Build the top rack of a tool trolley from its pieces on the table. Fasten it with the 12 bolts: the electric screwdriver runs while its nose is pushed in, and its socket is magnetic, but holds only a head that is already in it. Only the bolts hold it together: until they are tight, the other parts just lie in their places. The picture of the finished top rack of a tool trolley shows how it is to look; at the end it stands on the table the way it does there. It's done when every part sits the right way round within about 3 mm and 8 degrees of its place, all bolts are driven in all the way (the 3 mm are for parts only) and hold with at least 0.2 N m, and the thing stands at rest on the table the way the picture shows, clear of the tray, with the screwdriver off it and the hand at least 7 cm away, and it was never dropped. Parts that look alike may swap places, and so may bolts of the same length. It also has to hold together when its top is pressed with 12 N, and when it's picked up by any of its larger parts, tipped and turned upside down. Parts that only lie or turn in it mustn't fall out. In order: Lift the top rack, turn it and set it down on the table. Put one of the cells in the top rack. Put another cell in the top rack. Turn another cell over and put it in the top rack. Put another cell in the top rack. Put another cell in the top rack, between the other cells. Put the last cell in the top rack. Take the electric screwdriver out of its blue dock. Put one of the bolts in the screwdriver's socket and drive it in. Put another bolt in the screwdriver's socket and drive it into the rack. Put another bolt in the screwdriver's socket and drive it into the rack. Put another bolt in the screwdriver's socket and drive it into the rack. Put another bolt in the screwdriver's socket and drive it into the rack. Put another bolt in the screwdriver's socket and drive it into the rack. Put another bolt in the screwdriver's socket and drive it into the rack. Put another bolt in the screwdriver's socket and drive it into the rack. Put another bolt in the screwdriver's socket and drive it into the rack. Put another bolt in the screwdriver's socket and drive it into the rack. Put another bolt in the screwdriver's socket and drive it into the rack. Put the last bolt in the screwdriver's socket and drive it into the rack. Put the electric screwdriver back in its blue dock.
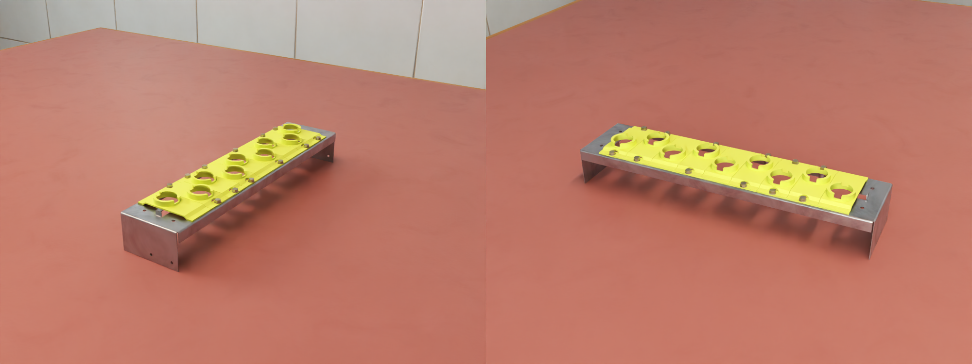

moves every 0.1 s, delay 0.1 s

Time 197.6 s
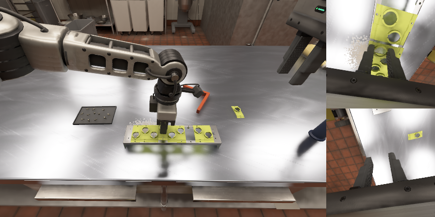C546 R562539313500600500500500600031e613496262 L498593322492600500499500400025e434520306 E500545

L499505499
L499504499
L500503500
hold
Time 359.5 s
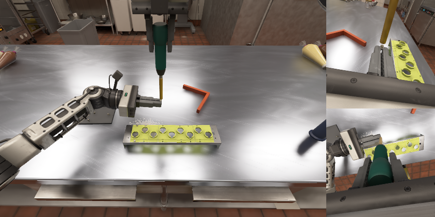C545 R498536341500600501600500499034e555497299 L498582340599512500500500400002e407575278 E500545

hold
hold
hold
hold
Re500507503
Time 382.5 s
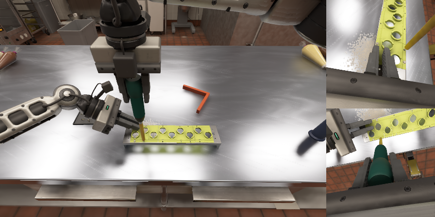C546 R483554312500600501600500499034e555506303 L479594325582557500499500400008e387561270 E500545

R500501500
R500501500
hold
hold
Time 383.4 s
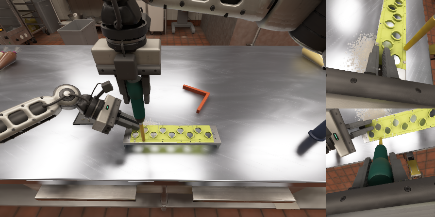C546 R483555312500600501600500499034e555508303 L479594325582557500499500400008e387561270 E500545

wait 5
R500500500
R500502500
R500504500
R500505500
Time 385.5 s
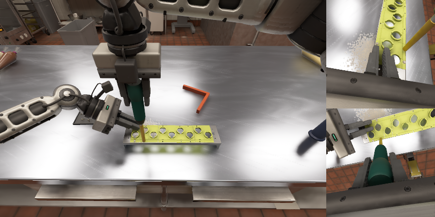C546 R483556312500600501600500499034e555509304 L479594325582557500499501400008e386561270 E500545

hold
hold
R500505501
hold
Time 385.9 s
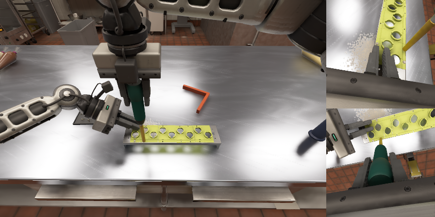C546 R483556312500600501600500499034e555509304 L479594325582557500499501400008e386561270 E500545

R500504500
hold
R500504500
hold
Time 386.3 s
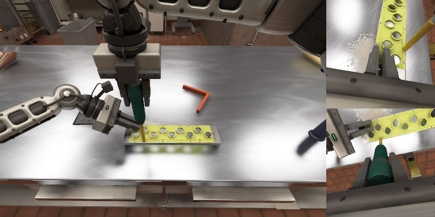C546 R483557312500600501600500499034e555509304 L479594325582557500499501400008e386561270 E500545

hold
R500505500
hold
hold
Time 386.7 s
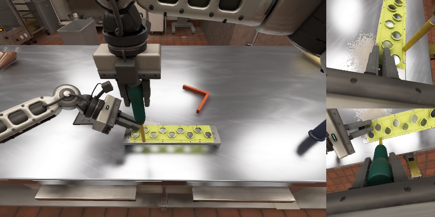C546 R483557312500600501600500499034e555510304 L479594325582557500499500400008e386561270 E500545

hold
hold
hold
hold
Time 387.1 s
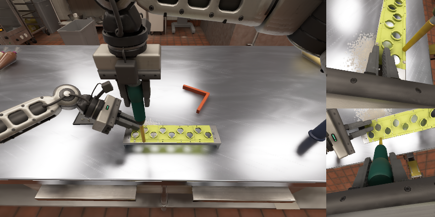C546 R483557312500600501600500499034e555510304 L479594325582557500499500400008e386561270 E500545

R500505501
hold
hold
R500504500
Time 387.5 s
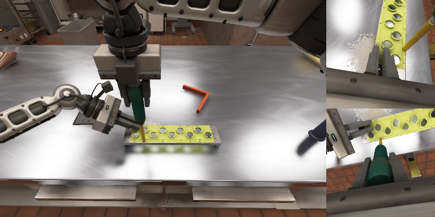C546 R483557312500600501600500499034e555510304 L479594325582557500499501400008e386561270 E500545

hold
hold
hold
Re498525506
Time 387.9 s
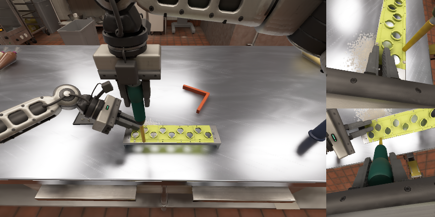C546 R483557312500600501600500499034e555510304 L479594325582557500499501400008e386561270 E500545

hold
hold
hold
hold
hold
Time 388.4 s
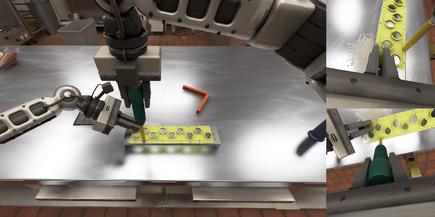C546 R483558312500600501600500499034e554516305 L479595325582557500499500400008e387561270 E500545

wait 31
R500503500 L500504500
R500500500 L500505500
R500497501 L499506500
R500494501
R501489501
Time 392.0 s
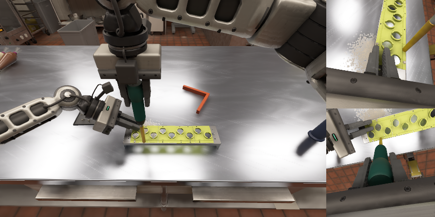C546 R483557312500600501600500499034e554516305 L479595325583556500499501400008e387561270 E500545

R505483504e504484496 L498504499
R510483509e509480495 L497500500
R517482517 L495494501498499502500
R523481523e517487495 L492488502495496503500
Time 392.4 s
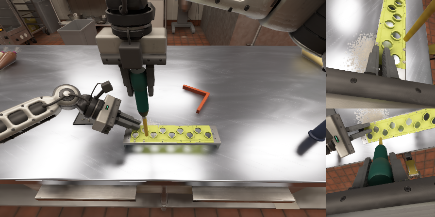C546 R488549317500600501600500499034e557509303 L477593325582558499500499400008e386560270 E500545

R529481527501500500500e520485493 L491487504491491504500
R531480530e520482492 L489490506486486506505
R531479531 L487497509480480509500
R530480530e512490494 L486503511476476511500
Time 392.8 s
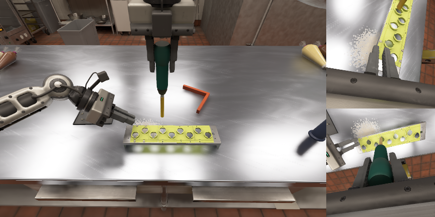C546 R500541328500600502600500499034e564504301 L473589327577564502517483403008e384556271 E500545

R528483527e509487492 L485505511474474512500
R524485523 L485505511473473512505
R516489516501500500500 L485505511475471511500
R510493509 L485506511477470511497
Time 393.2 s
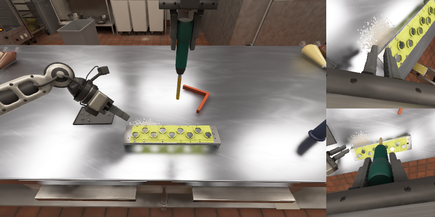C546 R512534339500600502600501499034e568499298 L466591333561579503562454436013e386550276 E500545

R505496504 L485506511479469512500
L485505511481467512500
L484505511483466512500
L484504510483466512500
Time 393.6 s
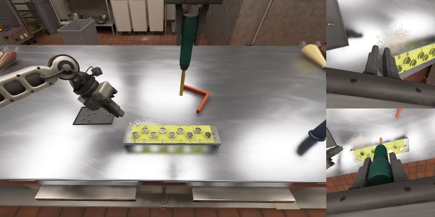C546 R513533340500600502600500499034e569499298 L459594338544590504589457489010e388547281 E500545

L485504510485466511500
L485505511487465511500
L485504511489464512500
L485504511491463512500
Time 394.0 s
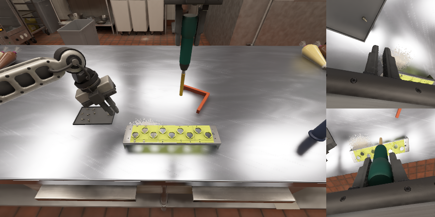C546 R513533340500600502600500499034e569499298 L453595342528596503588473538010e391545284 E500545

L485504512493462512500e509492511
Re500497499 L485505511494463512500
L487506509495468510500
L489508507496473509500
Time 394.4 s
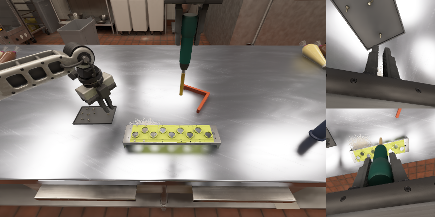C545 R514532340500600502600500499034e570498298 L448597347508600503556493582010e397541289 E500545

L492511505497480507500
L495511503498488504500
L498509501
L500507500500499500500
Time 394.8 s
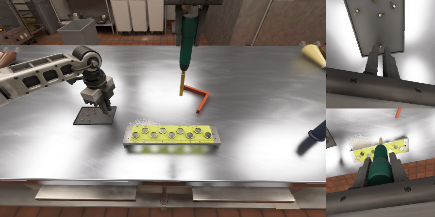C546 R513533340500600502600500499034e569498298 L443602349499600500534501594010e400542292 E500545

hold
hold
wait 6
L499501500
L499502500
